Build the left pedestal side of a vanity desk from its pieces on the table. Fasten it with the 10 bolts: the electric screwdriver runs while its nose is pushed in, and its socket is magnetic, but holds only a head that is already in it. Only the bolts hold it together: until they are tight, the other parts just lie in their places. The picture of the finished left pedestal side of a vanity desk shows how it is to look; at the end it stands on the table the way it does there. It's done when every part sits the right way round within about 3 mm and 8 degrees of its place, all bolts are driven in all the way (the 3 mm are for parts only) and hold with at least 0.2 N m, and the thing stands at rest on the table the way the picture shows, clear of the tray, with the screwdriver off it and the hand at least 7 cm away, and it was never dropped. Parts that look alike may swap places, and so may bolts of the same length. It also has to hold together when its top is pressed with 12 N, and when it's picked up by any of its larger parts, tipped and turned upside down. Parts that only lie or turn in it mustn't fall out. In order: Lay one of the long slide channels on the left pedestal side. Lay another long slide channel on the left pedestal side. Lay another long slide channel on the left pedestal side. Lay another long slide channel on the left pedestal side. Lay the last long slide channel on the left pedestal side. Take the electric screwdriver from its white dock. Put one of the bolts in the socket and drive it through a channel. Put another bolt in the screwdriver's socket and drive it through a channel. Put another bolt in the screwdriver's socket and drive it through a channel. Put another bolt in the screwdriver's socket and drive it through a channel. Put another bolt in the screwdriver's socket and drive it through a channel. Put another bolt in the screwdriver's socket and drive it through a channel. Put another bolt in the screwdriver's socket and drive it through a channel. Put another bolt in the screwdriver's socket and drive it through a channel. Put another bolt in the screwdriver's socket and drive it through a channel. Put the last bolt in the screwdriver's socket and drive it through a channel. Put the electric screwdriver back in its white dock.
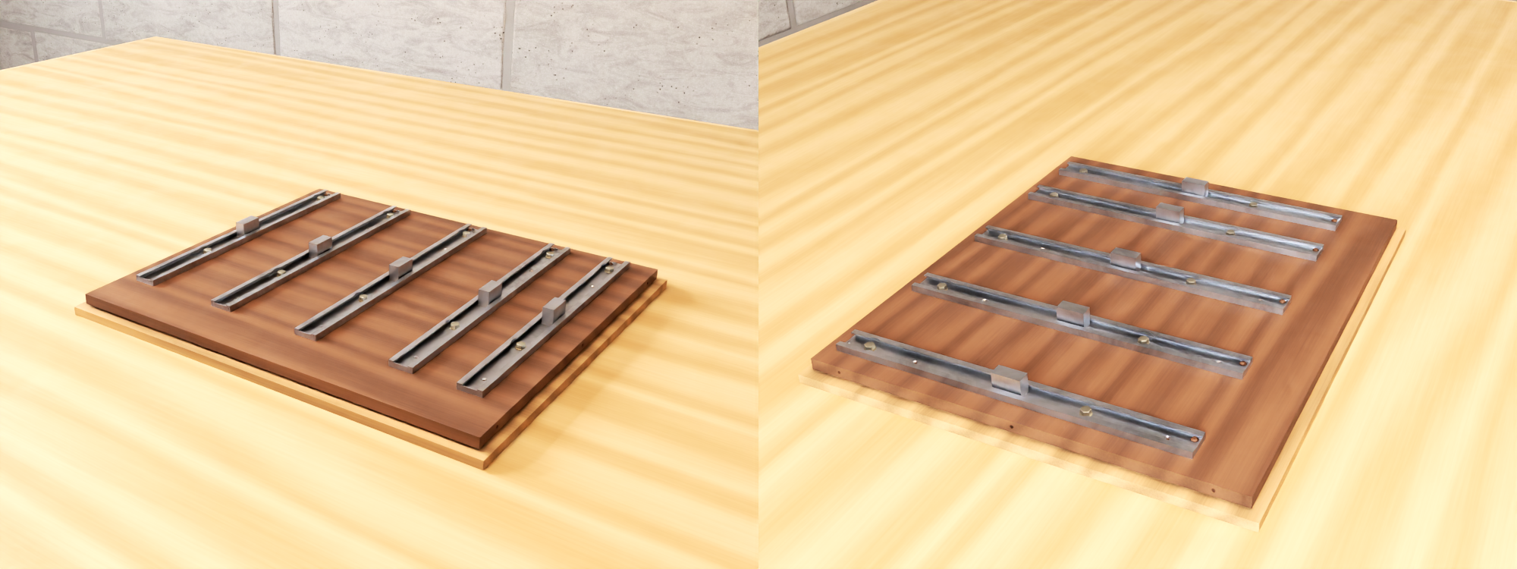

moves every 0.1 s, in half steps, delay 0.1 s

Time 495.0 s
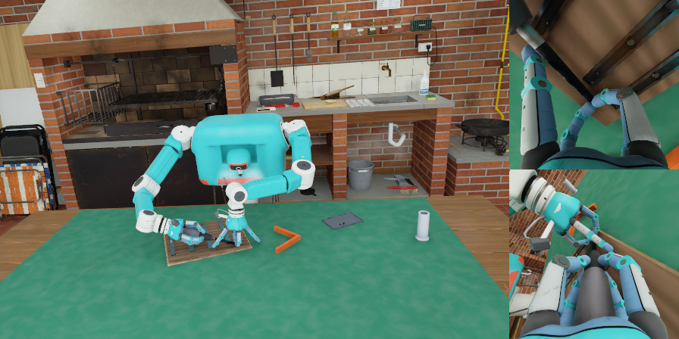C520 R438680579593537503463593503023t500483622i517500623m500519622r482500623e370653647 L470692579492600498473500596000t500505611i588500615m500494611r411500615e540637613

R504496502425468497500t501521488i471496481m505471482r528497483
R504498502425468499500t501521488i470496481m505471482r528497483e506504500
R504498500426470500500t501521487i470496480m505471482r528497483
R504498502432472498500t501522487i470496481m505471482r528497483
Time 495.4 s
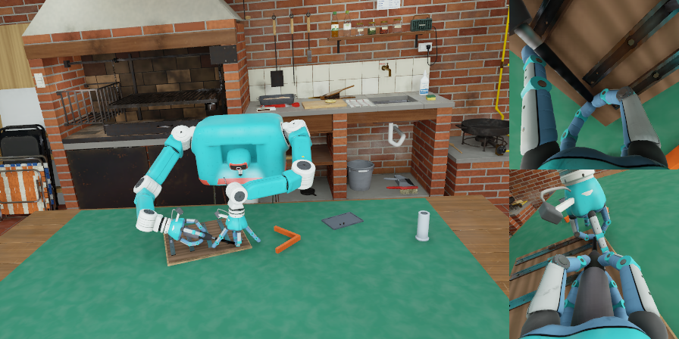C520 R438680579592538503471575440023t500483623i516500623m500519622r481500623e372655647 L470692579492600498473500596000t500505611i588500615m500494611r411500615e540637613

R500496500444476498500t501522487i470496481m505471482r528497483
R499494497461484499500t501522487i470496480m505471482r528497482
R493492497478490500500t501522487i470496480m505471482r528497482
R486490498491496501500t501522487i470496480m505471482r528497483
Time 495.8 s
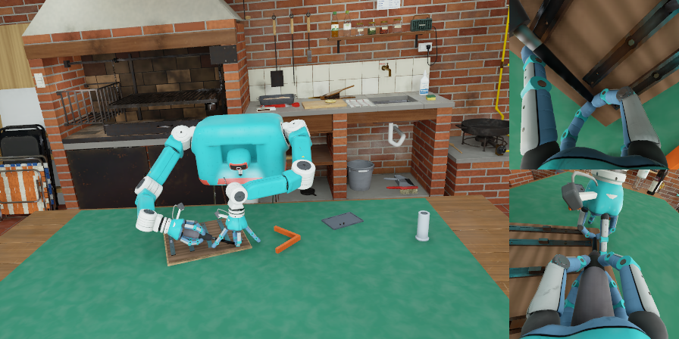C520 R438680578592538503482549415023t500483623i516500623m500519622r481500623e373656648 L470692579491600498473500596000t500505611i588500615m500494611r411500615e540637613

R480488500t501522487i470496480m505471482r528497483
R480490502t501522487i470496480m505471482r528497483 L499498502t500499499m500503498
R485492500t501522487i470496480m505471482r528497483
Rt501522487i470496480m505471482r528497483
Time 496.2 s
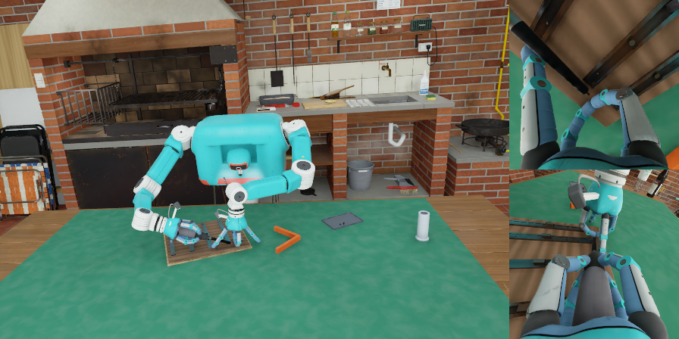C520 R433678578592539503483547414023t500483623i516500623m500519622r481500623e371655648 L470693579491600498473500596000t500504610i589500615m500495611r411500615e539637613

R499496502t501522487i470496480m505471482r528497483
Rt501522487i470496480m505471482r528497483 L501490503
Rt501522487i470496480m505471482r528497483
Rt501522487i470496480m505471482r528497483 L500500500
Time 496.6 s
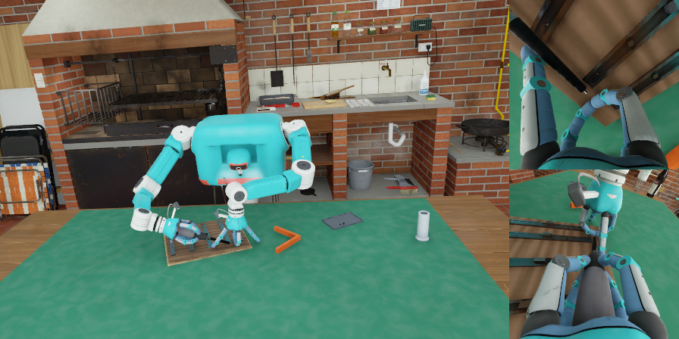C520 R433678578592539503483547414023t500483623i516500623m500519622r481500623e371655648 L470692579491600498473500596000t500504610i589500615m500495611r411500615e539637613

Rt501522487i470496480m505471482r528497483
Rt501522487i470496480m505471482r528497483 L499500502
Rt501522487i470496480m505471482r528497483 L501490503
Rt501522487i470496480m505471482r528497483 L499498502
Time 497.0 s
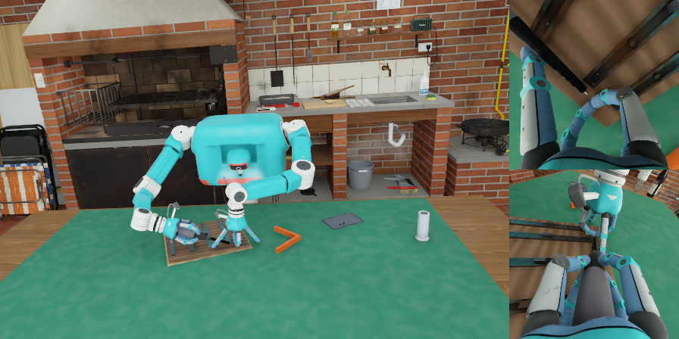C520 R433678578592539503483547414023t500483623i516500623m500519622r481500623e371655648 L470693579491600498473500596000t500504610i589500615m500495611r411500615e539637613

Rt501522487i470496480m505471482r528497483
Rt501522487i470496480m505471482r528497483
Rt501522487i470496480m505471482r528497483 L501490503
Rt501522487i470496480m505471482r528497483 Le499508502
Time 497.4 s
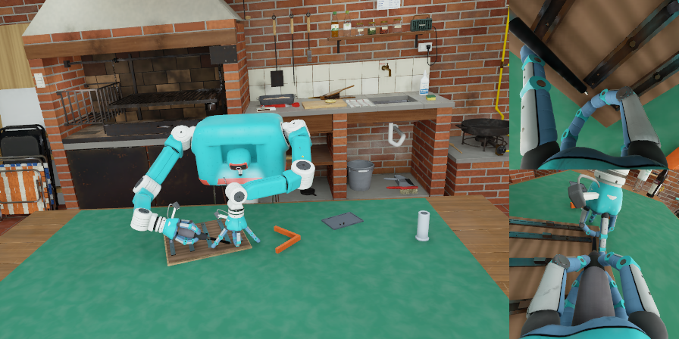C520 R433678578592539503483547414023t500483623i516500623m500519622r481500623e371655648 L470693579491600498473500596000t500504610i589500615m500495611r411500615e539637613

Rt501522487i470496480m505471482r528497483 L502500501
Rt501522487i470496480m505471482r528497482 L501506503
Rt501522487i470496480m505471482r528497482
Rt501522487i470496480m505471482r528497483 L499490502
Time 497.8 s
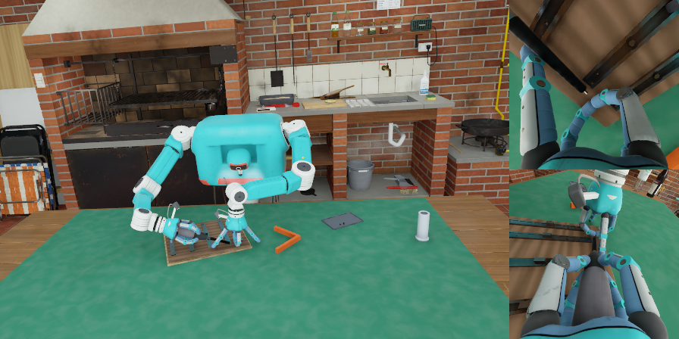C520 R433678578592539503483547414023t500483623i516500623m500519622r481500623e371655648 L470693579491600498473500596000t500504610i589500615m500495610r411500615e539638613

Rt501522487i470496480m505471481r528497482
Rt501522487i470496480m505471481r528497482 L500500500
Rt501522487i470496480m505471481r528497482
Rt501522487i470496480m505471482r528497482
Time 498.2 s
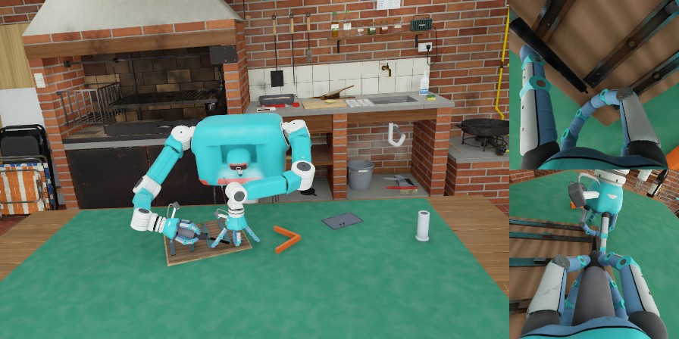C520 R433678578592539503483547414023t500483623i516500623m500519622r481500623e371655648 L470693579491600498473500596000t500504610i589500615m500495611r411500615e539638613

Rt501522487i470496480m505471482r528497482 L501490503
Rt501522487i470496480m505471482r528497482
Rt501522487i470496480m505471481r528497482 L499500502
Rt501522487i470496480m505471481r528497482 L499504502
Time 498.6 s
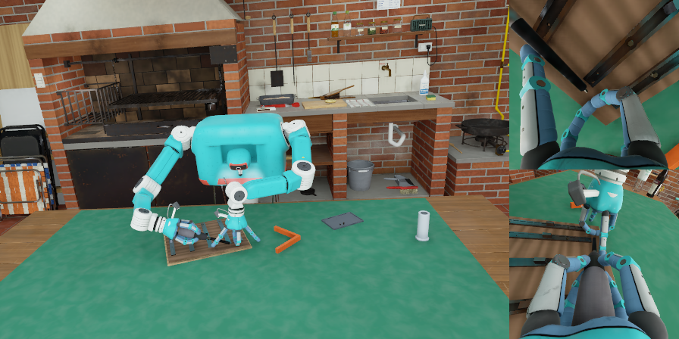C520 R433678578592539503483547414023t500483623i516500623m500519622r481500623e371655648 L470692579491600498473500596000t500504610i589500615m500495611r411500615e539638613

R495490502t501522487i470496480m505471481r528497482 L501496503t500499499i503500498r497500498
R484478502t501522487i470496480m505471482r528497482 L504482502t500502500i503500497m500498500r497500497
R474462506499500502500t501522487i470496480m505471482r528497482 L508468501t500506500i503500497m500495500r494500495
R467450512499500508500t501522487i470496480m505471481r528497482 L514454504t500507501i505500495m500493501
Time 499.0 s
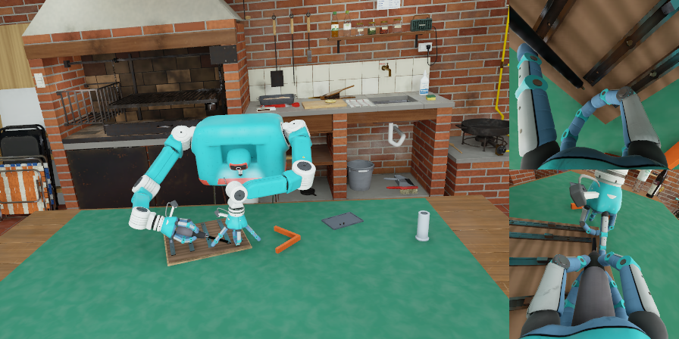C520 R431676578592539503483547414023t500483623i516500623m500519622r481500623e370654648 L470690579491600498473500596000t500505610i591500613m500495610r409500613e540638613

R465444527499500523500t501522487i470496480m505471481r528497482e444460514 L525448508502494501500i505500495r495500496
R466442546498498540500t501522487i470496480m505471482r528497482 L540448512502480501500
R470440568498498556500t501522487i470496480m505471482r528497482 L558460518504458500500i502500499
R473438580498500566500t501522487i470496479m505471481r528497482 L571478521507434499500i500500501
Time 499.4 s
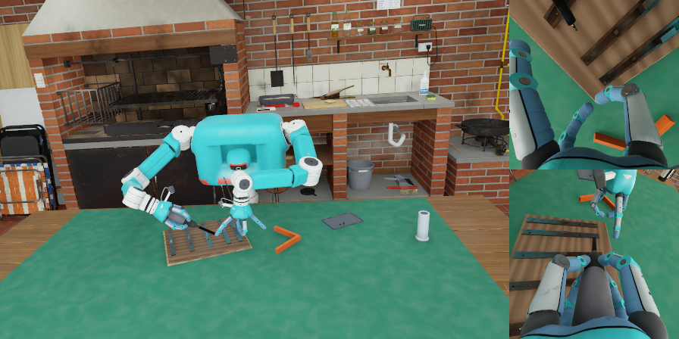C520 R423665585581559503473542413023t500483623i516500623m500519622r481500623e359646651 L477680581491600498462499593009t500511611i595500609m500489611r404500609e546634612

R475436585498500573500t501522487i469496479m505471481r528497482 L580490522509416499500i500500501
R477438586499500575500t501522487i470496479m505471481r528497482 L586496523508408501500
R481442587500500574500t501522487i470496479m505471481r528497482 L588498524506404500500
R484448586499498569500t501522487i470496479m505471481r528497482 L584498526507402499500i501500499e571522532
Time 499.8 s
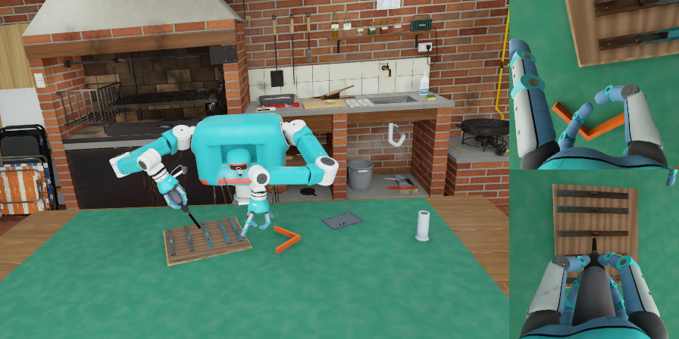C520 R417653603538592502456520413023t500483623i516500623m500519622r481500623e348626653 L495679585492600498415494552009t500511611i596500609m500489611r404500609e562635615

R484464576500498558500t501522487i470496479m505471481r528497482 L582498528509402499500i501500499
R488488556498500542500t501522487i470496480m505471482r528497483e509448489 L585500531509404499500
R492506534501500524500t501522487i470496480m505471482r528497483e504464495 L585500529507404499500e574504540
R496512514t501522487i470496480m505471482r528497483 L587498525505404498500e576484540
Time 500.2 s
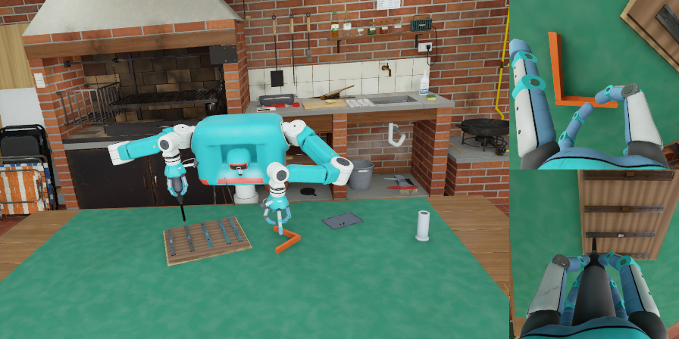C520 R413649617501600500452501413023t500483623i516500623m500519622r482500623e349612650 L513679591494600499402494482009t500511611i595500610m500489611r404500609e578640622

R500510506t501522487i470496480m505471482r528497483 L586498523505402498500
R501504503t501522487i470496480m505471482r528497483 L584500522507402499500
Rt501522487i470496480m505471482r528497483 L581500523506404500500
Rt501522487i470496480m505471482r528497483 L583496524504404500500
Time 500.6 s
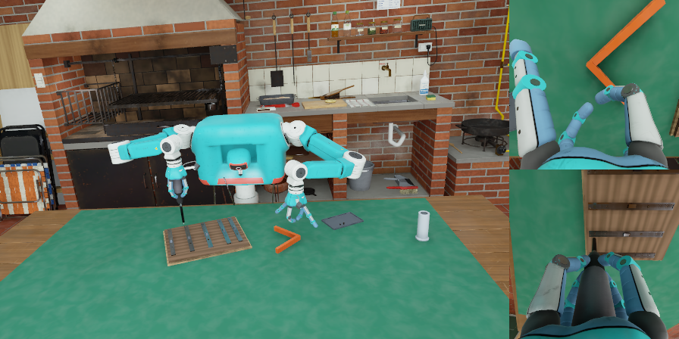C520 R412652618500600502452501412023t500483623i516500623m500519622r482500623e349611650 L532680595495600500439497421009t500511611i595500610m500489611r404500609e594637632

R501494503499500502500t501522487i470496480m505471482r528497483 L585496525503402497500
Rt501522487i470496480m505471482r528497483 L583498524503402497500
Rt501522487i470496480m505471482r528497483 L583500524503404499500
Rt501522487i470496480m505471482r528497483 L583500524503404499500
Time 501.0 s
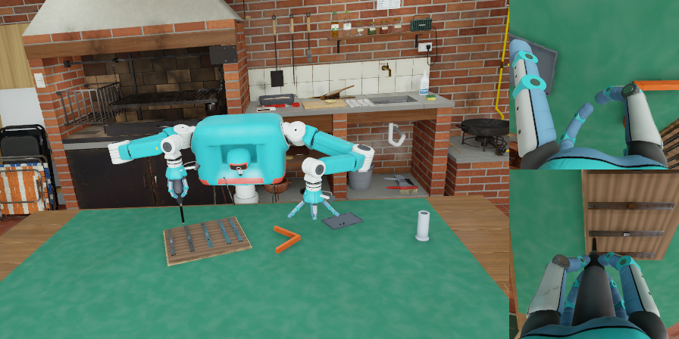C520 R413652618499600502452501412023t500483623i516500623m500519622r482500623e349611650 L550680600497600499508500400009t500511611i595500610m500489611r404500609e606634645

Rt501522487i470496480m505471482r528497483 L583498524503404497500
Rt501522487i470496480m505471482r528497483 L585498525503404497500
Rt501522487i470496480m505471482r528497483 L580506520501414498500
Rt501522487i470496480m505471482r528497483 L570520518501432498500
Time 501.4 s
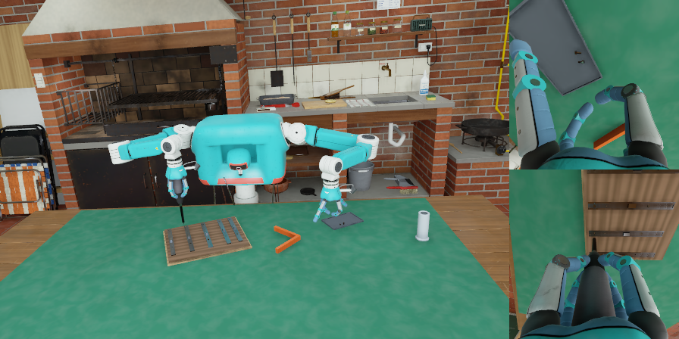C520 R413652618499600502452501412023t500483623i516500623m500519622r482500623e349611650 L569681605499600500571501430009t500511611i595500610m500489611r404500609e616627658

Rt501522487i470496480m505471482r528497483 L554532516501456498500
Rt501522487i470496480m505471482r528497483 L536540513500476500500
Rt501522487i470496480m505471482r528497483 L522538509
Rt501522487i470496480m505471482r528497483 L515526506500498500500
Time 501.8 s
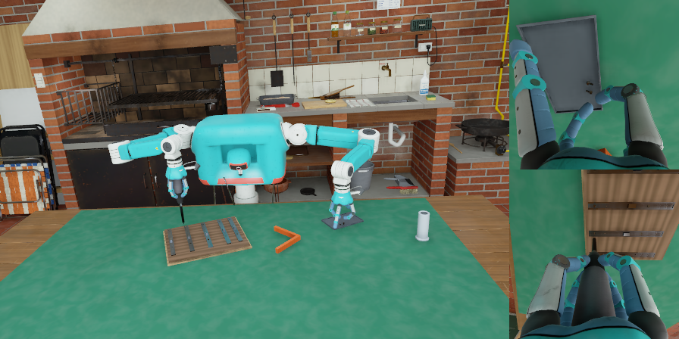C520 R413652618499600502452501412023t500483623i516500623m500519622r482500623e349611650 L579689608499600500589501454009t500511611i595500610m500489611r404500609e619623667

Rt501522487i470496480m505471482r528497483 L509512504
Rt501522487i470496480m505471482r528497483
Rt501522487i470496480m505471482r528497483
Rt501522487i470496480m505471482r528497483
Rt501522487i470496480m505471482r528497483
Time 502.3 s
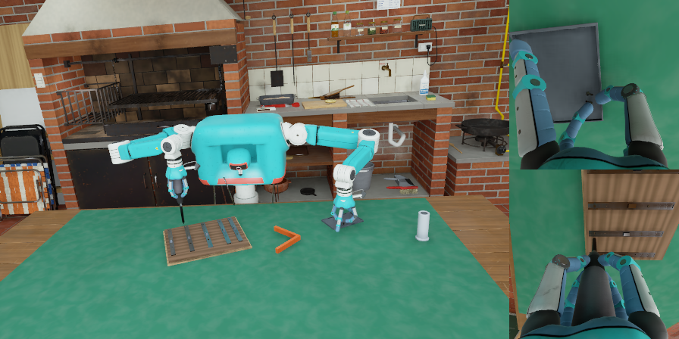C520 R413652618499600502452501412023t500483623i516500623m500519622r482500623e349611650 L581692609499600500589500454009t500511611i595500610m500489611r404500609e620624668

Rt501522487i470496480m505471482r528497483
Rt501522487i470496480m505471482r528497483
Rt501522487i470496480m505471482r528497483
Rt501522487i470496480m505471482r528497483
Rt501522487i470496480m505471482r528497483
Rt501522487i470496480m505471482r528497483
Rt501522487i470496480m505471482r528497483
Rt501522487i470496480m505471482r528497483
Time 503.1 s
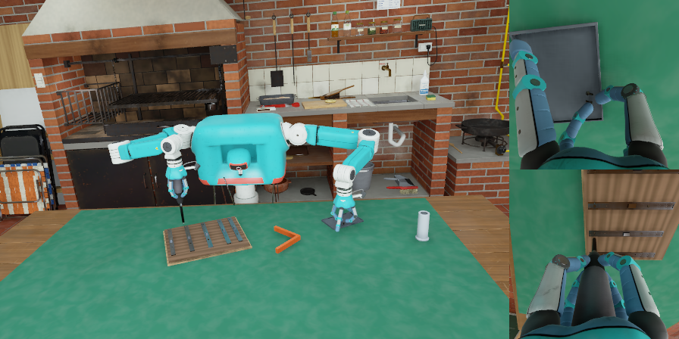C520 R413652618499600502452501412023t500483623i516500623m500519622r482500623e349611650 L581691609499600500589500454009t500511611i595500610m500489611r404500609e620624668

Rt501522487i470496480m505471482r528497483
Rt501522487i470496480m505471482r528497483
Rt501522487i470496480m505471482r528497483
Rt501522487i470496480m505471482r528497483
Rt501522487i470496480m505471482r528497483
R504500502t501522487i470496480m505471482r528497483
R509508504t501522487i470496480m505471482r528497483
R513512505t501522487i470496480m505471482r528497483
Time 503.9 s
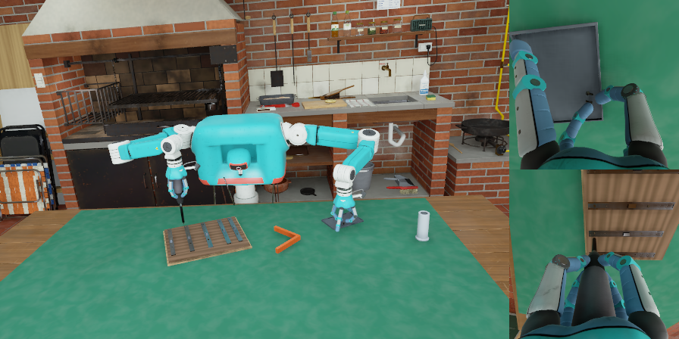C520 R413652618499600501452501412023t500483623i516500623m500519622r482500623e350611650 L581691609499600500589500454009t500511611i595500610m500489611r404500609e620624668

R509512504t501522487i470496480m505471482r528497483
R504506502t501522487i470496480m505471482r528497483
Rt501522487i470496480m505471482r528497483
R499496502t501522487i470496480m505471482r528497483
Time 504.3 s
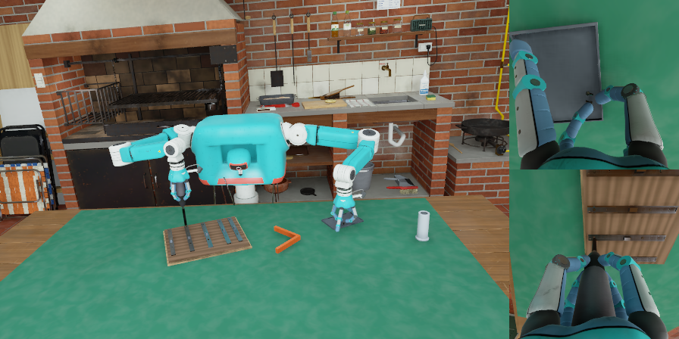C520 R415655619499600501452501412023t500483623i516500623m500519622r482500623e351613649 L581691609499600500589500454009t500511611i595500610m500489611r404500609e620624668

Rt501522487i470496480m505471482r528497483
Rt501522487i470496480m505471482r528497483
Rt501522487i470496480m505471482r528497483
Rt501522487i470496480m505471482r528497483
R501500503t501522487i470496480m505471482r528497483
R501504503t501522487i470496480m505471482r528497483
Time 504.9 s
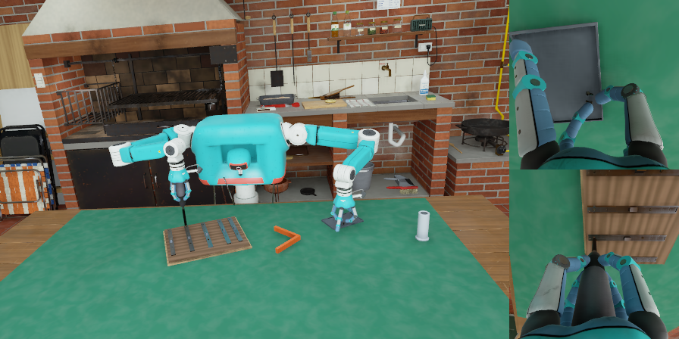C520 R414656619499600501452501412023t500483623i516500623m500519622r482500623e350613649 L581691609499600500589500454009t500511611i595500610m500489611r404500609e620624668

R501510503t501522487i470496480m505471482r528497483
R502514501t501522487i470496480m505471482r528497483
R502512501t501522487i470496480m505471482r528497483
R501510503t501521487i470496480m505471481r528497482
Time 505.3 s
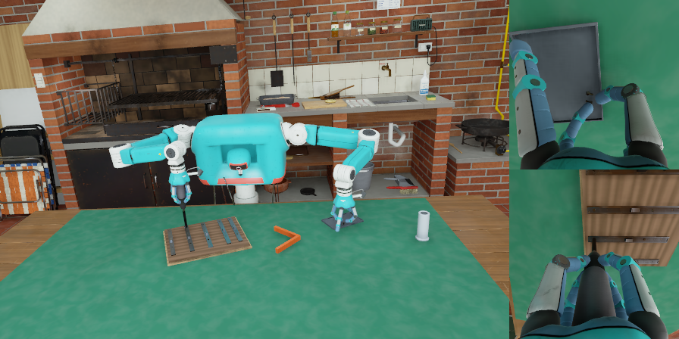C520 R415658619499600501452501412023t500483623i516500623m500519622r482500623e350615649 L581691609499600500589500454009t500511611i595500610m500489611r404500609e620624668

R500508504t501521487i470496480m505471481r528497482 L500498500
Rt501521488i471496481m505472482r528497483
R498504504t501521487i471496481m505472482r528497483
Rt501521487i471496481m505472482r528497483
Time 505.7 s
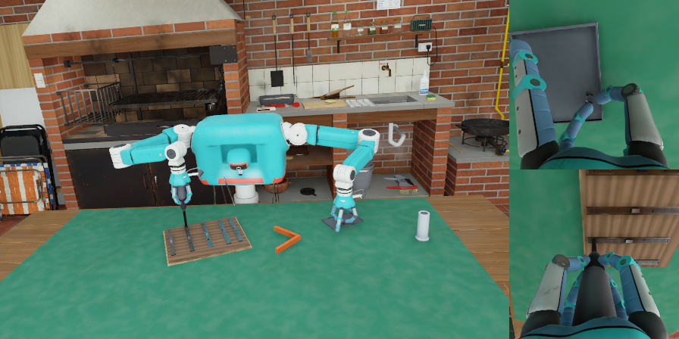C520 R415659619499600501452500412023t500483623i516500623m500519622r482500623e350615649 L581692609499600500589500454009t500511611i595500610m500489611r404500609e620624668

R497506503t501521487i471496480m505472482r528497483
R499506502t501521488i471496481m505472482r528497483
R499506502t501521488i471496481m505472482r527497483
Rt501521487i471496481m505472482r528497483
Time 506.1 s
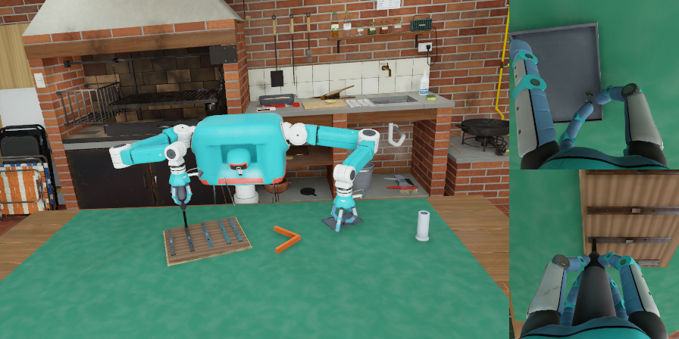C520 R415659619499600501452500412022t500483623i516500623m500519622r482500623e350615649 L581692609499600500589500454009t500511611i595500610m500489611r404500609e620624668

Rt501521487i471496481m505472482r527497483
Rt501521487i471496481m505472482r527497483
Rt501521487i471496481m505472482r527497483e502520501
R499506502t501521487i471496481m505472482r527497483
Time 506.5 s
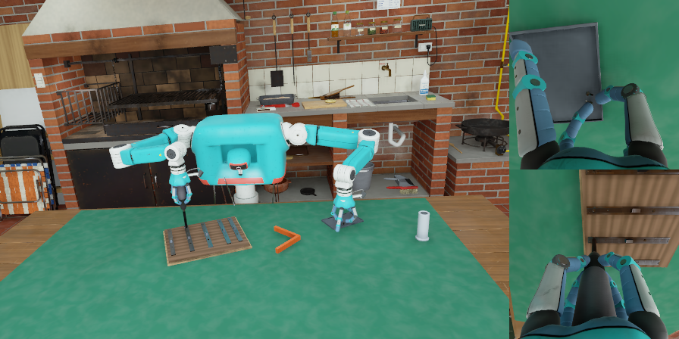C520 R415659619499600501452500412022t500483622i516500623m500519622r482500622e350615649 L581692609499600500589500454009t500511611i595500610m500489611r404500609e620624668

Rt501521487i471496481m505472482r527497483
Rt501521487i471496481m505472482r527497483
R499506502t501521487i471496481m505472482r527497483
Rt501521487i471496481m505472482r527497483
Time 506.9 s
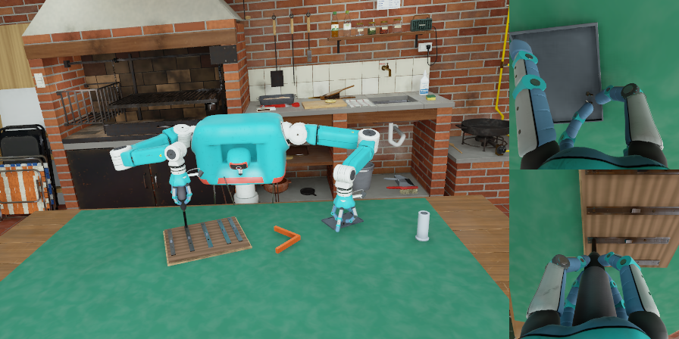C520 R415660619499600501452500412022t500483622i516500623m500519622r482500622e351618649 L581692609499600500589501454009t500511611i595500610m500489611r404500609e619624668

R498506504t501521487i471496481m505472482r527497483
R498506504t501521487i471496481m505472482r527497483
Rt501521487i471496481m505472482r527497483 L499498502
R499508502t501521487i471496481m505472482r527497483 L501502503
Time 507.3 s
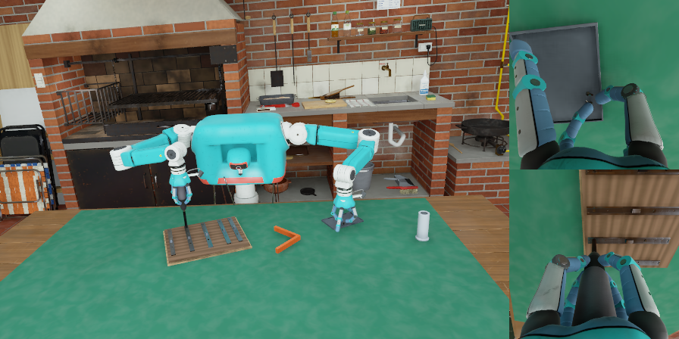C520 R415660619499600501452500412022t500483622i516500623m500519622r482500622e351618649 L581692609499600500589500454009t500511611i595500610m500489611r404500609e619624668

Rt501521487i471496481m505472482r527497483 L500506504
Rt501521487i471496481m505472482r527497483 L500506504
Rt501521487i471496481m505472482r527497483 L500504504
Rt501521487i471496481m505472482r527497483 L500504504
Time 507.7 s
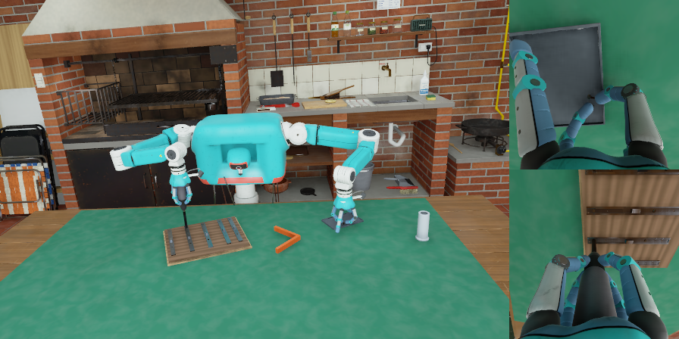C520 R415660619499600501452500412022t500483622i516500623m500519622r482500622e351618649 L581693609499600500589500454009t500511611i595500610m500489611r404500609e620625669

Rt501521487i471496481m505472482r527497483 L501506503
Rt501521487i471496481m505472482r527497483 L500506500
Rt501521487i471496481m505472482r527497483 L500506500
Rt501521488i471496481m505472482r527497484 L499496502
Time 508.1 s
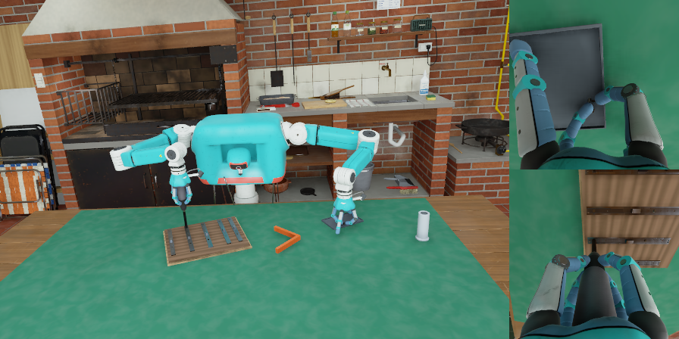C520 R415660619499600501452500412022t500483622i516500623m500519622r482500622e351618649 L581695610499600499589500454009t500511611i595500610m500489611r404500609e619626669

Rt501521488i471496481m505472482r527497484 L499496502
Rt501521488i471496481m505472482r527497484
Rt501521488i471496481m505472483r527497484
R497506501t501521487i471496481m505472482r527497483
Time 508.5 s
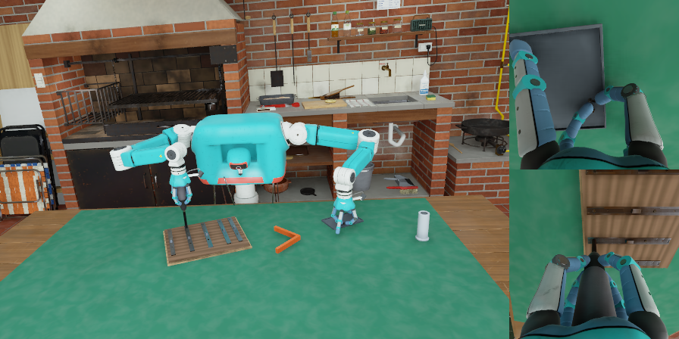C520 R415660619499600501452500412023t500483623i516500623m500519622r482500623e351618649 L581695610499600499589500454009t500511611i595500610m500489611r404500609e620625669

Rt501522487i471496481m505472482r527497483
Rt501522487i471496481m505472482r527497484
Rt501522487i471496481m505472482r527497484 Lt500501501
R499508502t501521487i471496481m505472482r527497484 L500500500
Rt501522487i471496481m505472482r527497484 L500502500
Rt501522487i471496481m505472482r527497484
Rt501522487i471496481m505472482r527497484 L497504501
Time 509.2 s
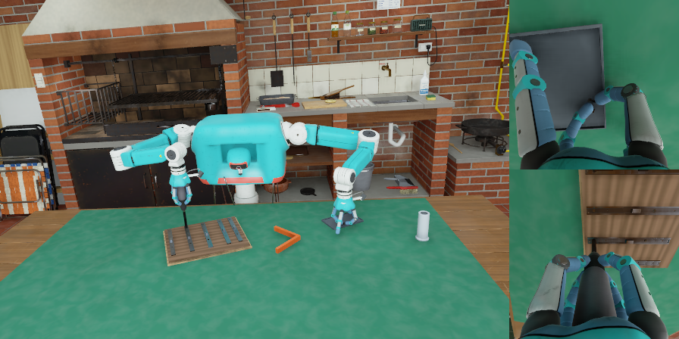C520 R415660619499600501452500412023t500483623i516500623m500519622r482500622e351618649 L581695610499600499589500454009t500511610i595500610m500489611r404500609e619626669

Rt501521487i471496481m505472482r527497484
Rt501522487i471496481m505472482r527497484 Lt500502503
Rt501522487i471496481m505472482r527497484
Rt501522487i471496481m505472482r527497484
Rt501522487i471496481m505472482r527497484 Lt500502503
Rt501522487i471496481m505472482r527497484
Rt501522487i471496481m505472482r527497484
Rt501522487i471496481m505472482r527497484
Rt501522487i471496481m505472482r527497484 Lt500503504
Rt501522487i471496481m505472482r527497484
Rt501522487i471496481m505472482r527497484
Rt501522487i471496481m505472482r527497484
Rt501522487i471496481m505472483r527497484 L500504500
Rt501522487i471496481m505472483r527497484 Lt500496501m500505500
Rt501522487i471496481m505472483r527497484
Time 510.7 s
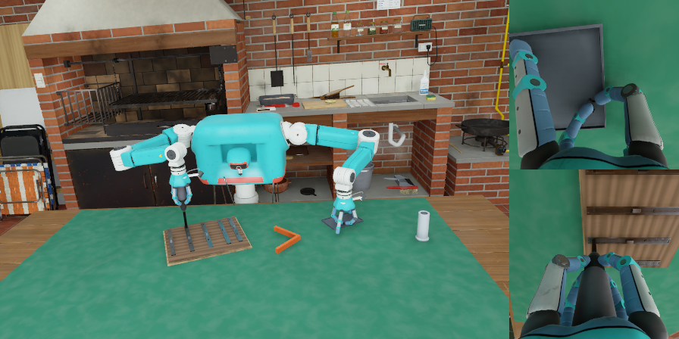C520 R415660619499600501452500412023t500483623i516500623m500519622r482500622e351618649 L581695610500600499589500454009t500511611i595500610m500489611r404500609e619626669

Rt501522487i471496481m505472483r527497484 Lt500496501m500505500
Rt501522487i471496481m505472483r527497484 Lt500496500m500506499
Rt501522487i471496481m505472483r527497484 Lt500499500i501500499m500503498
Rt501522487i471496481m505472483r527497484 Lt500498499i499500501m500504497r502500502
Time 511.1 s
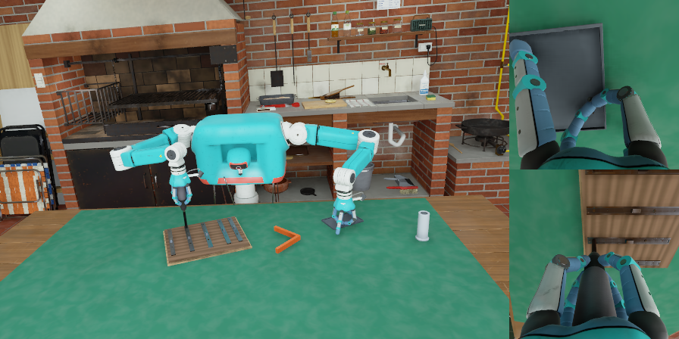C520 R415660619499600501452500412023t500483623i516500623m500519622r482500622e351618649 L581695610499600499589500454000t500505611i595500610m500494612r404500609e619626669

Rt501522487i471496481m505472483r527497484 Li498500502m500504497r504500503
Rt501522487i471496481m505472483r527497484 Li497500502r504500504
Rt501522487i471496481m505472483r527497484 Li497500502
Rt501522487i471496481m505472483r527497484 Lr504500503
Rt501522487i471496481m505472483r527497484 Li496500503
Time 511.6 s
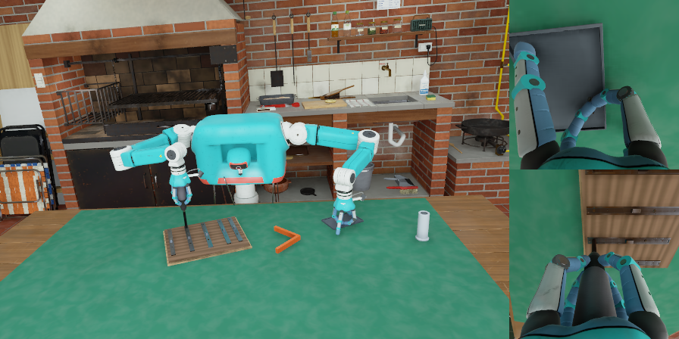C520 R415660619499600501452500412023t500483623i516500623m500519622r482500622e351618649 L581695610499600499589500454000t500505611i592500612m500494611r408500612e619626669

Rt501522487i471496481m505472483r527497484 Li495500504
Rt501522487i471496481m505472483r527497484 Lr503500502
Rt501522487i471496481m505472483r527497484 Li496500503r503500502
Rt501522487i471496481m505472483r527497484 Li498500502
Rt501522487i471496481m505472483r527497484
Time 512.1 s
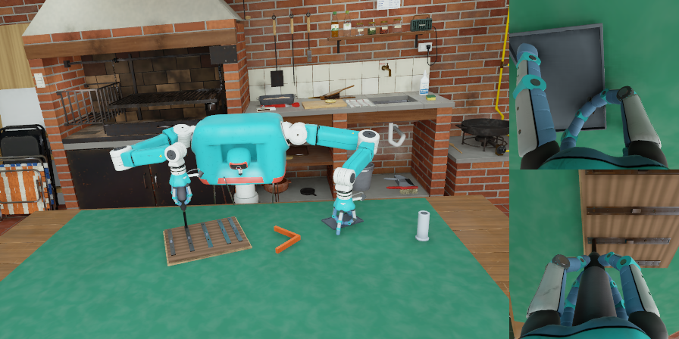C520 R415660619499600501452500412023t500483623i516500623m500519622r482500622e351618649 L581695610500600500589500454000t500505611i591500613m500494611r412500615e619626669

Rt501522487i471496481m505472483r527497484 Li498500501
Rt501522487i471496481m505472483r527497484 Li499500500
Rt501522487i471496481m505472483r527497484
Rt501522487i471496481m505472483r527497484 Li496500502
R499502502t501522487i471496481m505472483r527497484 L497492501i496500503
